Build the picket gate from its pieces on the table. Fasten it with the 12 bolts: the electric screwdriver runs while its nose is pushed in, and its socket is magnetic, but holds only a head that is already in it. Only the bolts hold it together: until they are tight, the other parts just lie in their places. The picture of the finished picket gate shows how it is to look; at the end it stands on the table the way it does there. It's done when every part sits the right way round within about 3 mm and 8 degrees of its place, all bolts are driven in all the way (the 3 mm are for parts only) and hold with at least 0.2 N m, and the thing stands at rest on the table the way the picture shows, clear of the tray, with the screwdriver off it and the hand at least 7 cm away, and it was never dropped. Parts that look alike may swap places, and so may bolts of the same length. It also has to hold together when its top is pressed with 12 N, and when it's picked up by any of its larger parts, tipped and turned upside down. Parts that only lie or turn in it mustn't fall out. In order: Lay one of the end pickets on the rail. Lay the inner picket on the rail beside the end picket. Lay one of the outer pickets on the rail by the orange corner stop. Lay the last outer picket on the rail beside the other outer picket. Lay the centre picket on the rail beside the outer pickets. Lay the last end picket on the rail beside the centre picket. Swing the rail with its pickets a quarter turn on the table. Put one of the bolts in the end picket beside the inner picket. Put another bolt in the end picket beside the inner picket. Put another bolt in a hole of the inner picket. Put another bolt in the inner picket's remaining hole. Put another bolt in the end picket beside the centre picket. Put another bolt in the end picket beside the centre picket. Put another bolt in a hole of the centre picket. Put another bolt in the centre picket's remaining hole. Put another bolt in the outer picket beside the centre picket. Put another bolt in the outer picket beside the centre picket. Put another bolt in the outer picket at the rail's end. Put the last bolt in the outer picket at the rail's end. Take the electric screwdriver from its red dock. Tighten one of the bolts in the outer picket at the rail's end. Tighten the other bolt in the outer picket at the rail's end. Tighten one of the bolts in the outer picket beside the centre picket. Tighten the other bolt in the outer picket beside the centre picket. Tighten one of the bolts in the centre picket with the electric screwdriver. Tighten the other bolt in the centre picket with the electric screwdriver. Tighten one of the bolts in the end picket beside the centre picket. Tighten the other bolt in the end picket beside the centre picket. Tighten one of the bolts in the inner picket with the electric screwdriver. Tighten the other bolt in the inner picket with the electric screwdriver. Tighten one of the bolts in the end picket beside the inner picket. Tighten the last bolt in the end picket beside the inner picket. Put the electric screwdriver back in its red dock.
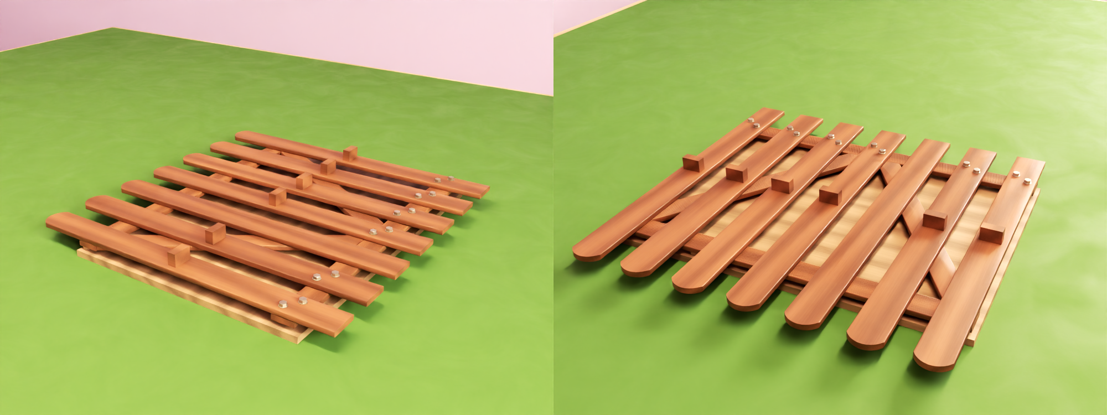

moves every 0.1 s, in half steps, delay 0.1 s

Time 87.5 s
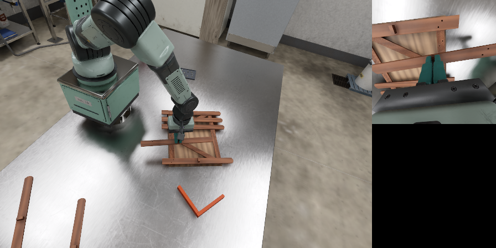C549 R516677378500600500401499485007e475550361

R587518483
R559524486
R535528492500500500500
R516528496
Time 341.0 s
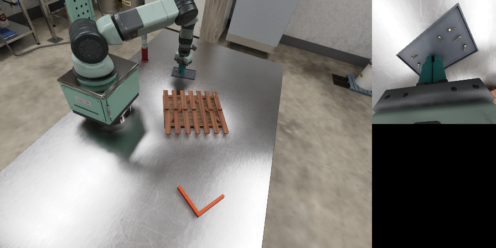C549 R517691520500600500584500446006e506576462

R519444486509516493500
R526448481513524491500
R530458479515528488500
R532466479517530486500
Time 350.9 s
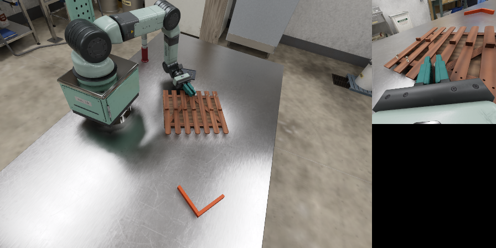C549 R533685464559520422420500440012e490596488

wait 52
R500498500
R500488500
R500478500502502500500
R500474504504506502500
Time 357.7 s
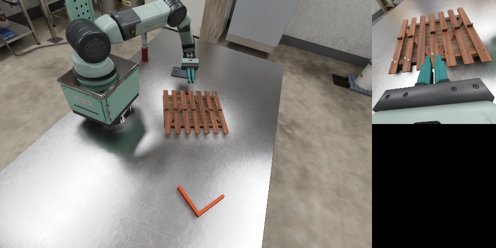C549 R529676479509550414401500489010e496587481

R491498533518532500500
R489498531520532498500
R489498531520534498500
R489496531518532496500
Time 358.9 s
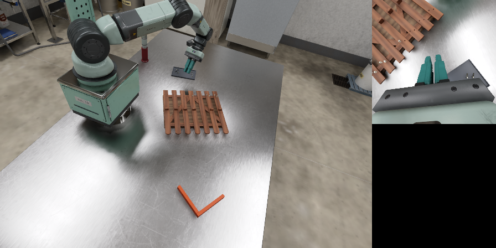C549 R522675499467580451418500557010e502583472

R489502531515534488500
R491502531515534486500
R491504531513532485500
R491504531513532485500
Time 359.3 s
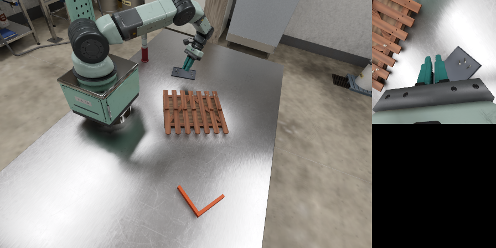C549 R520675506464588469434500575010e504578467

R489504531513532485500
R489504529510532483500
R489506531508532483500
R491506531508532483500
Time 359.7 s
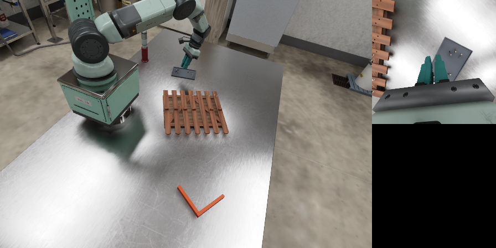C549 R518676512469594484453500588010e503572466

R491506531508532483500
R489508531506532481500
R487508533504532481500
R487508531504532481500
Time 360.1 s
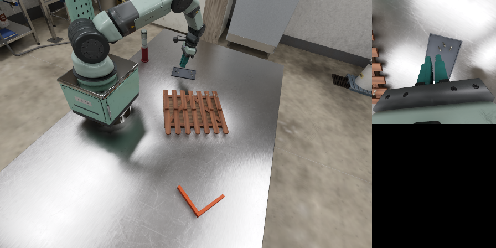C549 R516677519479598495475500597010e499566468

R489508531502532482500
R491510531502530482500
R491512529500528482500
R492516523499524486500
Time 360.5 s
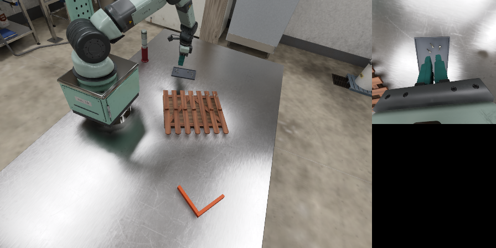C549 R513679526492600500498500600010e493562475

R494518519499518490500
R497520508
R498518502
R500512500500500498500
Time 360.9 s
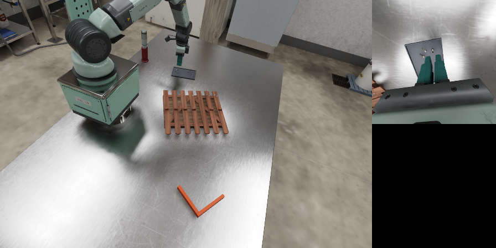C549 R512683529499600500511500599010e487563481

hold
hold
hold
hold
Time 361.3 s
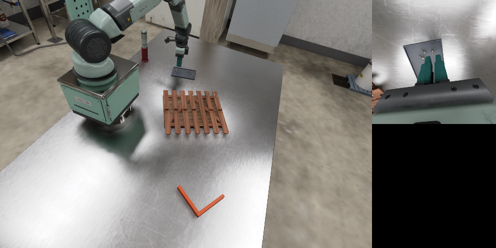C549 R512685529500600500511500599010e487564482

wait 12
R500502500
R498506500
R494512499
R486520499
R482524500
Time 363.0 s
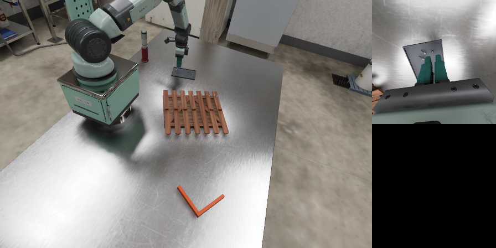C549 R511686529500600500511500599010e487565482

R482524500500502500500
R486520501
R492514501
R498508500
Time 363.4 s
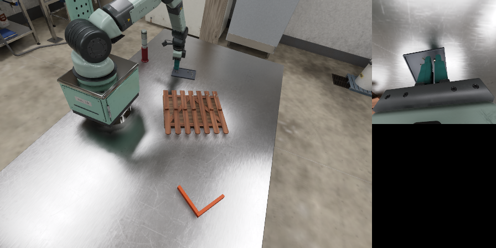C549 R508691529500600500512500599010e486567485

hold
R500500500
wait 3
R500502500
R500506500
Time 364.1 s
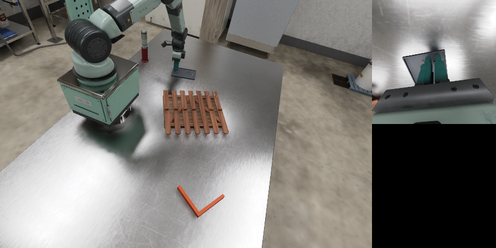C549 R508692529500600500512500599010e486568485

R500508500
R498504500
R498502500
hold
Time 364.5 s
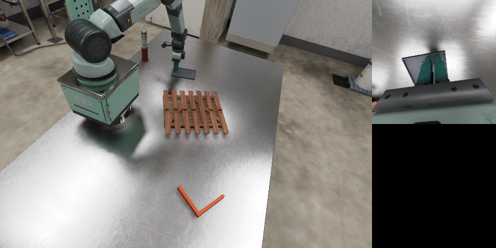C549 R507693529500600500512500599010e486569485

R500502500
R500504500
R500504500
hold
R500500500
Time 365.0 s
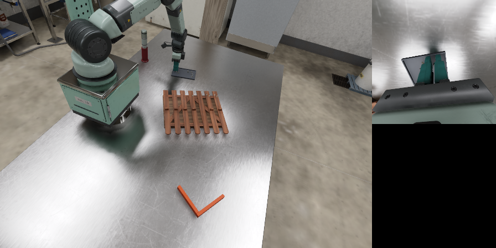C549 R507693529500600500512500599010e486569485

hold
hold
hold
hold
hold
hold
hold
R500500500500500500490
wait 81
R500498500
R500488500
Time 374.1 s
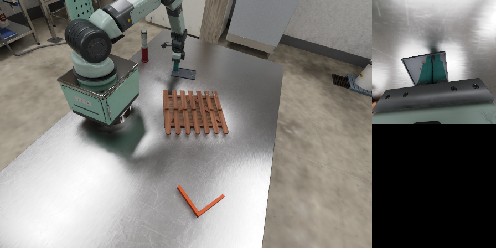C549 R507693529500600500512500599006e486569485

R500476500500498502500
R502466496502494504500
R505466485501488508500
R508468475499482514500
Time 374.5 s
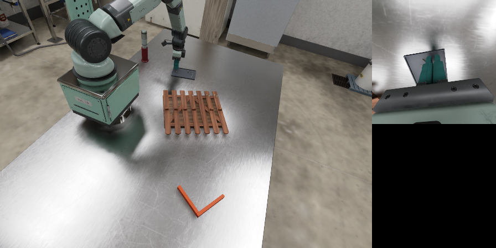C549 R508689529499600501510499599006e486566483

R509472465500474520500
R510476459500470524500
R510480459498470524500
R510484459496470522500
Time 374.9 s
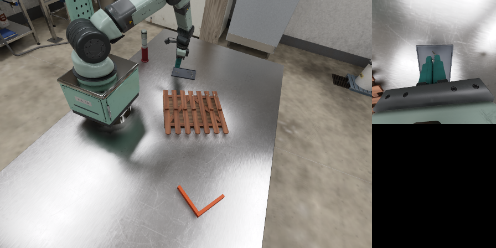C549 R509683522487599500493500600006e494564473

R510488459496470522500
R512488459494468523500
R512488459492468523500
R512488463492470521500
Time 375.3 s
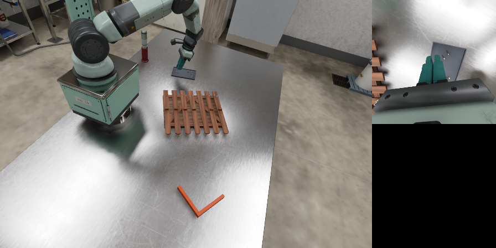C549 R512680514472596492471500596006e502568465

R512490461490470521500
R512490461490470521500
R512490461488470519500
R514490462488470517500
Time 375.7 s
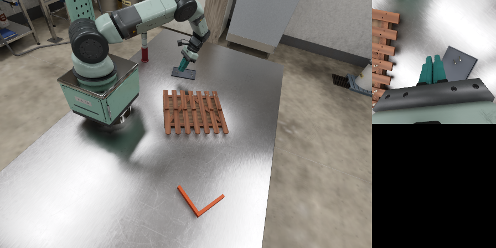C549 R514677505460589478451499587006e505574463

R512492463486468517500
R514494462484468518500
R512494463484470518500
R513494465483470516500
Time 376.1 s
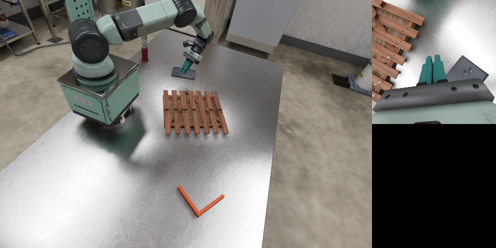C549 R517675497456581460433500574006e505581466

R515494464483468514500
R515496464481468512500
R515496464481470512500
R513496465479470512500
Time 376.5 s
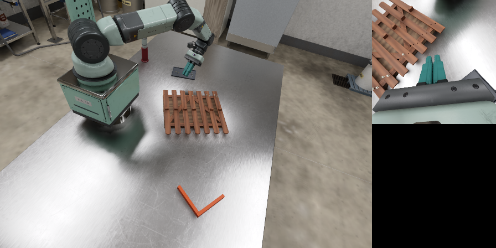C549 R520674490459570442418500557006e504587470

R513496467479470510500
R513500469479468508500
R515500466479468508500
R513502467479470508500
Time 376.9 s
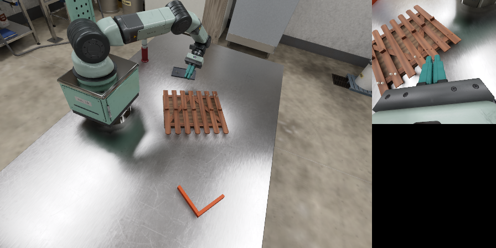C549 R523674483469557424407500538006e502592474

R513502467479470506500
R513502469478468504500
R513504467478468502500e491510511
R513506469478470500500
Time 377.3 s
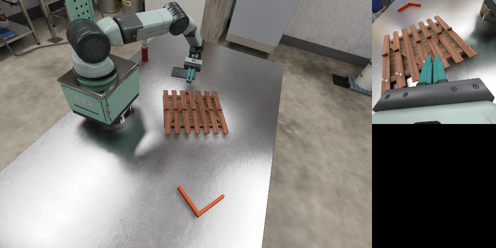C549 R526674476486543411401500516006e499595478

R513510467478470500500
R511512471478470500500
R510514475480474500500
R508522481486478499500
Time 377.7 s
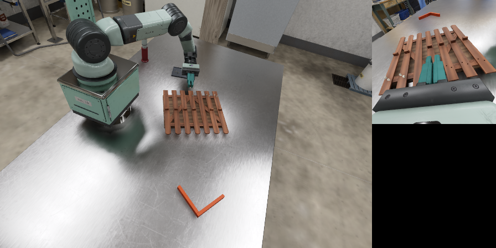C549 R528676469506528404400500494006e498597480

R505530485490486499500
R501528494496492498500
R500522498
hold
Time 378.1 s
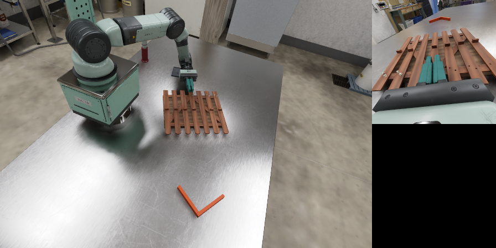C549 R529681466517520403402499483006e496602483

R500504500
hold
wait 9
R498502500
R498504498
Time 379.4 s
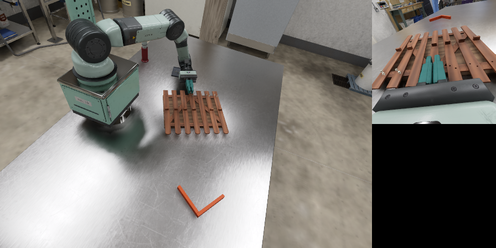C549 R530683466517520404402500482006e495603483

R498506498
R500506500
R500506500
R500504500
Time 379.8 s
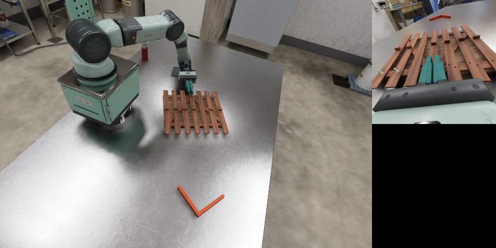C549 R529684466517520404402500482006e495604483

R502504500
hold
R500502500
R500502500
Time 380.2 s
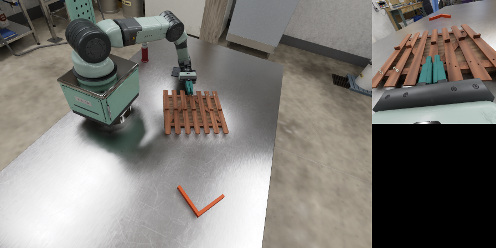C549 R529684466517520404402500482006e495605483

R500504500
R500504500
hold
R500502500
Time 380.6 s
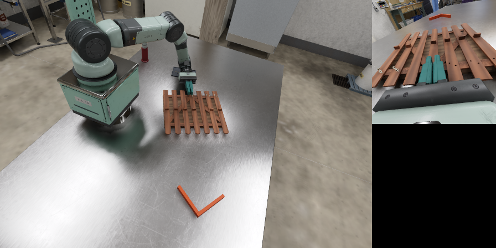C549 R529685466517520404402500482006e495606483

R500504500
hold
R500504500
hold
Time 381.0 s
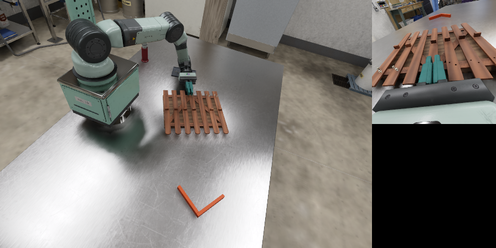C549 R529686466517520404402500482006e495606483

hold
R500502500500500500500
hold
hold
